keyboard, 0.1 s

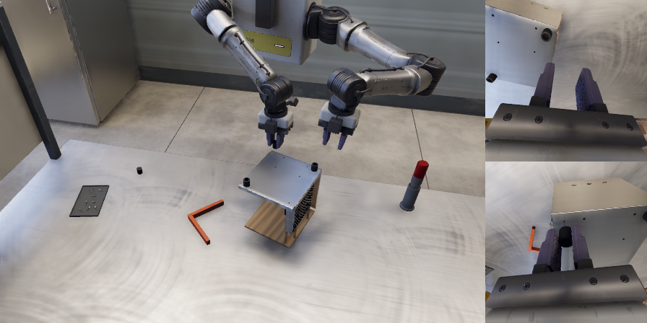R 99 720 965, 4 100 -3, 90 -5 -44, 19. L 252 642 861, -3 100 2, 89 3 -46, 33. Base. Camera 960, 0 64 77, 100 1 0

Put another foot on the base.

R> f6 x18
